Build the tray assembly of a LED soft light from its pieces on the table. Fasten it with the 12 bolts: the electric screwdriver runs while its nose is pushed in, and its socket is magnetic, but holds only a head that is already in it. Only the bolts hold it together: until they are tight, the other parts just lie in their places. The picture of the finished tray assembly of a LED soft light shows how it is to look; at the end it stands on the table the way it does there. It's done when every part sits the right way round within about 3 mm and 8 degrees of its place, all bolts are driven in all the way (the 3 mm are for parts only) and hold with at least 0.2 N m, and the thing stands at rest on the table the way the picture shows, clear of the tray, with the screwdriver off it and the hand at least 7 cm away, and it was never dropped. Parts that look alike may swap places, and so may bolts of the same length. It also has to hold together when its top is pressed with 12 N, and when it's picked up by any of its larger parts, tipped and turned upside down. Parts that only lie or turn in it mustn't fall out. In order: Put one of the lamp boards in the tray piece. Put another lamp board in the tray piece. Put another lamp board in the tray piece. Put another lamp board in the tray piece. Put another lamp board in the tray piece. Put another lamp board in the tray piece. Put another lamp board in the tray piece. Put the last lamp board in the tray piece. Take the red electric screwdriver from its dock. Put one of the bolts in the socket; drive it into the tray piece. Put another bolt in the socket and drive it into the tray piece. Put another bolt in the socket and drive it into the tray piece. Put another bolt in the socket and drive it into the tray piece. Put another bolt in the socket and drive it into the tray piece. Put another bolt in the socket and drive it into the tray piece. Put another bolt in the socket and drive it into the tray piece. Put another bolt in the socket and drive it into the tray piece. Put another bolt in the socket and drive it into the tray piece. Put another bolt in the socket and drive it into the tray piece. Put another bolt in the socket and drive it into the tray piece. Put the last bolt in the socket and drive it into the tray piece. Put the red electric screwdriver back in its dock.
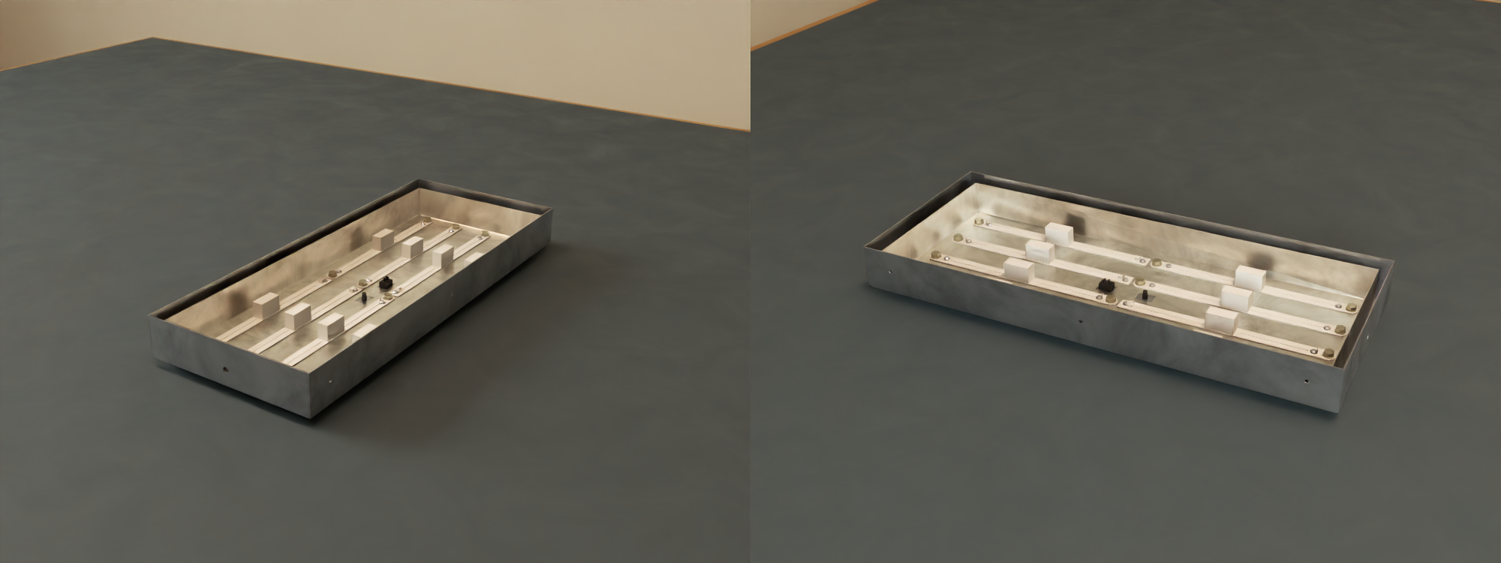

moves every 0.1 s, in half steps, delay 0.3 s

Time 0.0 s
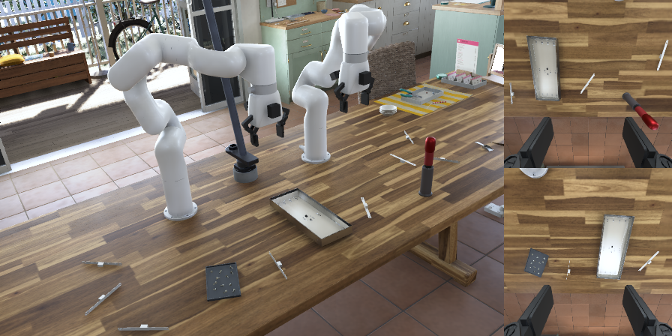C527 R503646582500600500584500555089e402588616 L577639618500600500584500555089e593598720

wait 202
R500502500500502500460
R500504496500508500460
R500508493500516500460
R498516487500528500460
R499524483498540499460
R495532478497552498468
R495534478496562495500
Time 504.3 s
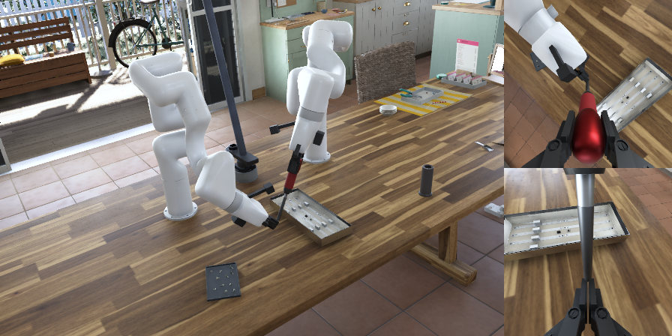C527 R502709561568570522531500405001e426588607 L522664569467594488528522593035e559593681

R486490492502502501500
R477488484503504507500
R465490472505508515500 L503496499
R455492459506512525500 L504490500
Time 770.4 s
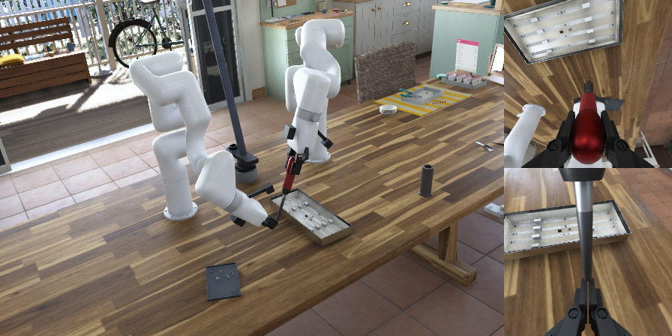C527 R501710562567571522531500405001e426588607 L520665570468594488530498405034e553592682

R493494500
R486490492496498502500
R477488479493498508500
R468486464486496515500 L503496499
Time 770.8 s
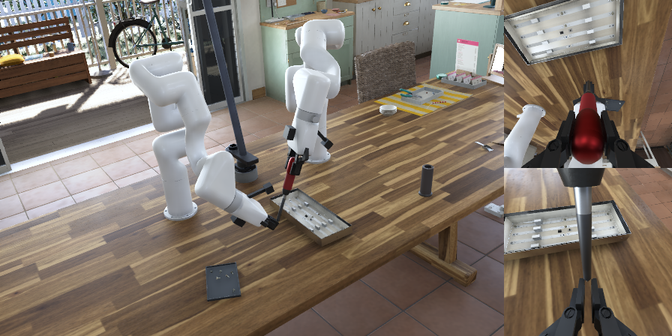C527 R501710562568570522531500405008e426588608 L520665570469594488530498405034e553592682

R457484451478492522500 L502492501500502500500
R453488442471488529500 L504488505497508498500
R450492432466486538500 L504484512495516497500
R449494425463484543500 L505484519492528493500
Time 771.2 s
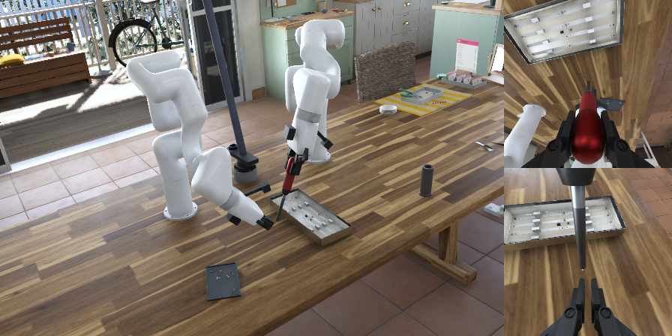C527 R495707556561577518534495406008e423587612 L520665570468594489530499405034e553592682

R452496420463482543500 L502488527489540491500
R456502418465480542500 L499492532486550489500
R456510410470478543500 L500496535485556486500
R455516403471476544500 L499496537485562486500
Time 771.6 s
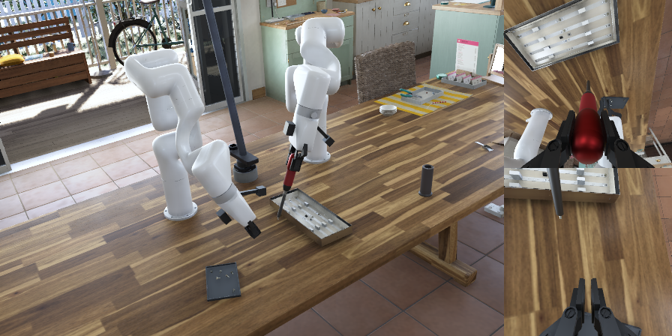C527 R484705541536593501548483414008e422587613 L521662573470595489513493401034e553591686

R455522403474476543500 L500498539487562487500
R460524411479478539500 L500498539488562488500
R463528422484480535500 L499496537488562486500
R472528439489486526500 L501498538489562487500
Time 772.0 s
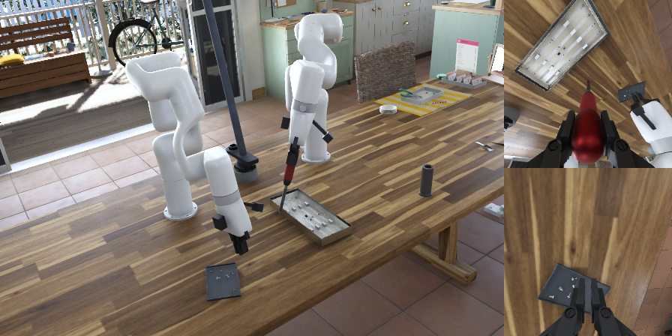C527 R475707522508598484567483428008e426589602 L521662581475596490470483406034e553589692

R482526461491492518500 L501498538490562489500
R490520478494496510500 L502498539490562489500
R496516491 L500498539491564488500
R497508493 L498498538493562489500
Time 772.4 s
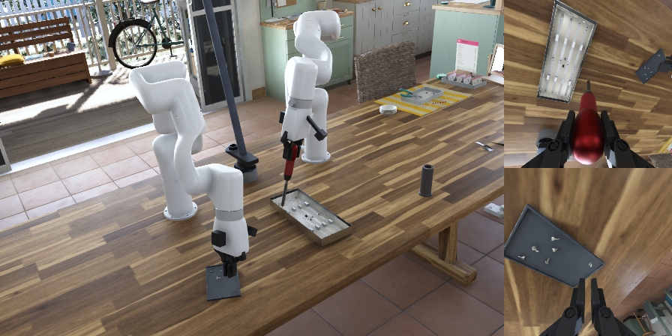C527 R468713506489596473578492438008e431593592 L521662589480598492429481432034e553587699

L497500540493564489500
L499500541493564489500
L497498540495564490500
L497500540496564491500
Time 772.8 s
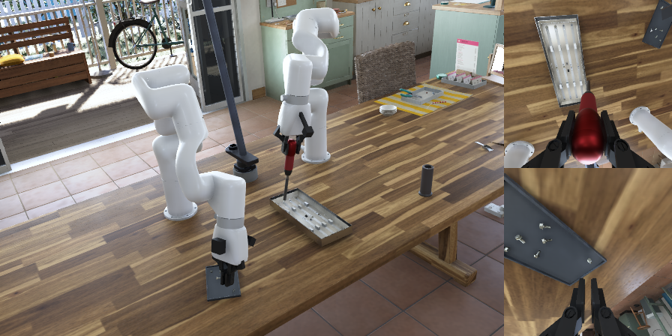C527 R467715504486595471579493439008e432594590 L521662596485599494407484468034e552587704

L498500538496564491500
L498500538496562491500
L496500537498562492500
L496500537499564490500
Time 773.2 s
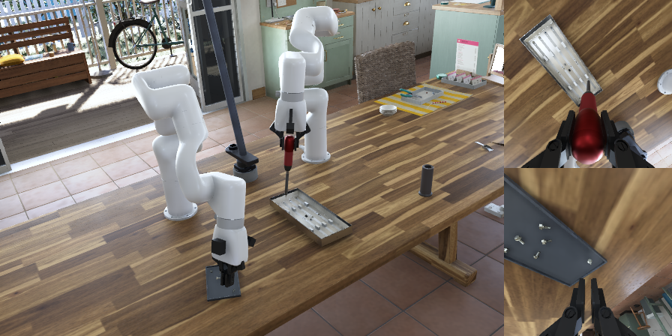C527 R467716504486595471579493439008e432594590 L520662605490599495402491516034e553587711

L499500537501562491500
L498506534501556494500
L499514529501548494500
L498526522500534496500
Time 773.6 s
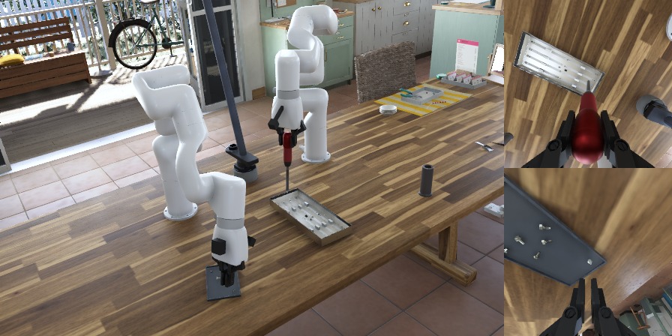C527 R467716504486595471579493439008e432594590 L520663613496600496420499560034e554587717

L497536512499520497500
L500542507501510498500
L501542503
L500532500500502500500
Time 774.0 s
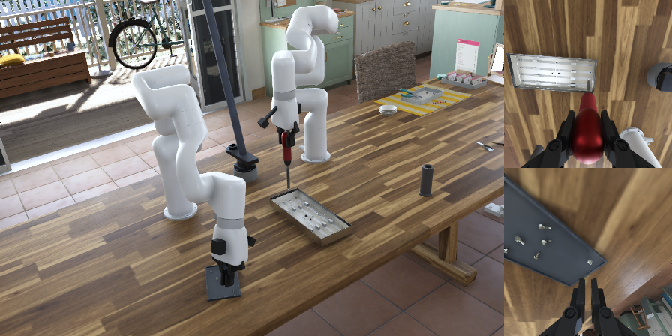C527 R467716504486595471579493439008e432594590 L519666620499600498447501585034e555588721

L500520500
L499506497
hold
hold
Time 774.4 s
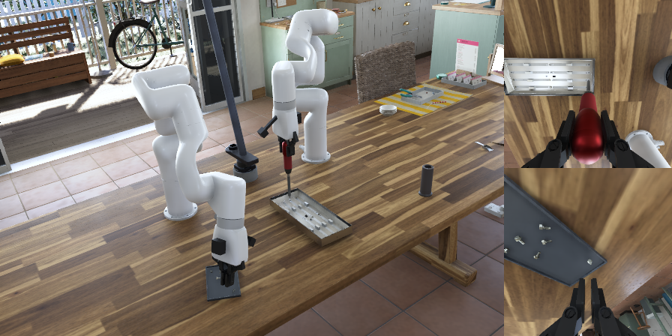C527 R467715504486595471579493439008e432594590 L519675621500600498451501587034e554587719

hold
hold
hold
hold
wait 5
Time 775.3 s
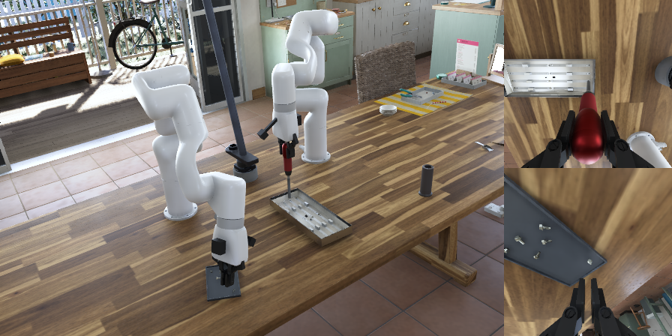C527 R467715504486595471579493439008e432594590 L519676620500600498451501587034e554587719

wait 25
R502502501503498499500 L502500501
R502508501505496499500 L501500503
R504518500508496495500 L501500505
R504528500510494492500
R506532501511494490500 L501502503
R503524499508496495500
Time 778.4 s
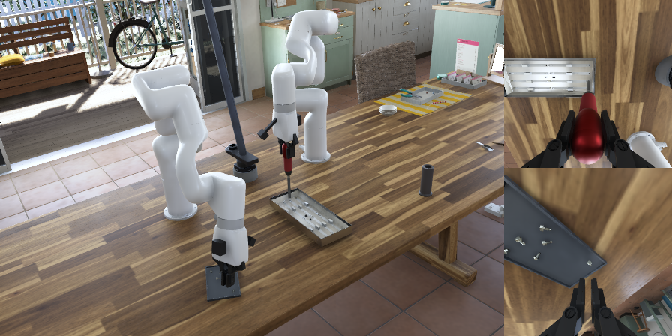C527 R467716504487595473580494440008e432595589 L520676621500600498451501587034e554587719

R502514497 L499502502
R502508497 L500502500
R498508499 L499504502
L500504500
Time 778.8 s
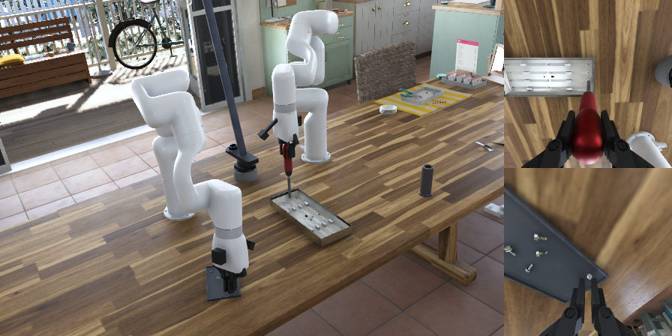C527 R468722504493598479582494443008e432597584 L520677621500600498451501587034e555587720

L500504500
L500504500
L500502500
hold
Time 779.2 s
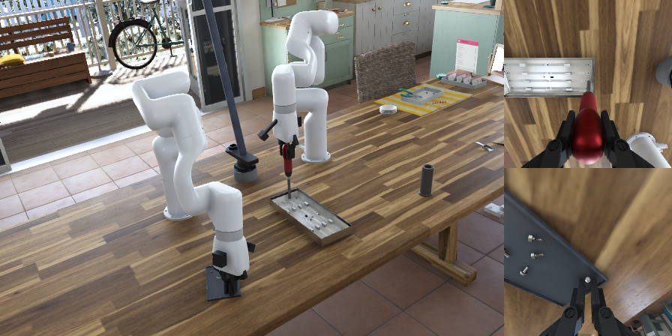C527 R468723504493598479582494443008e432598583 L520678621500600498451502587034e555587719

R500502500500500500503
R500502500500500500503
R500502500500500500503
R499502502500500500496
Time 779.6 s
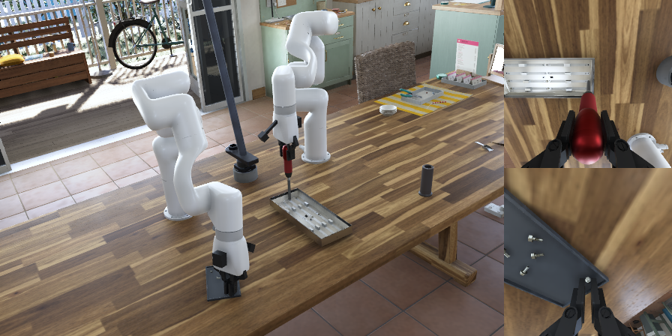C527 R468723504493598479582494443008e432598583 L520678621500600498451501587034e554587719

hold
hold
hold
R501502498500500500497
hold
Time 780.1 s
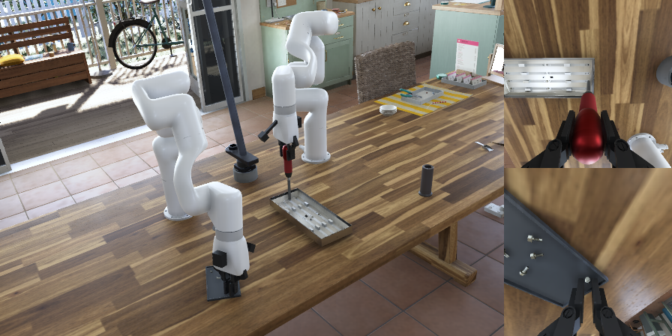C527 R468723504493598479582494443008e432598583 L520678621500600498451501587034e554587719

hold
R500500500
R500496500
R500492500
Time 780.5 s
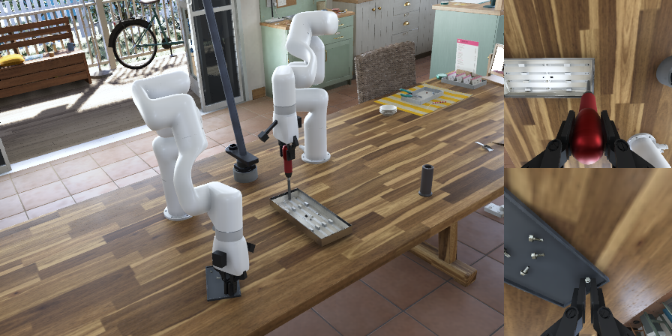C527 R468723504493598479582494443006e432598583 L520678621500600498451501587034e554587719

R501486498
R501486498
R502492501
R502496501
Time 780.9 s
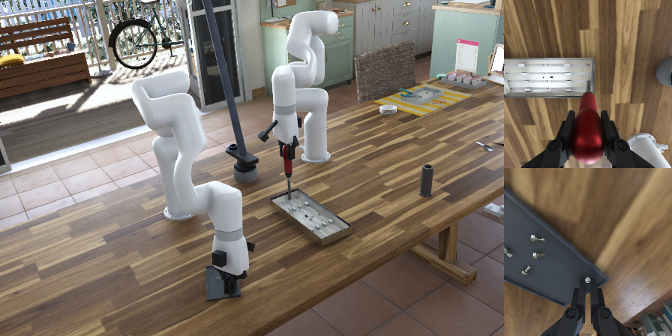C527 R468723504493598479582494443006e432597584 L520678621500600498451501587034e554587719

hold
hold
hold
hold
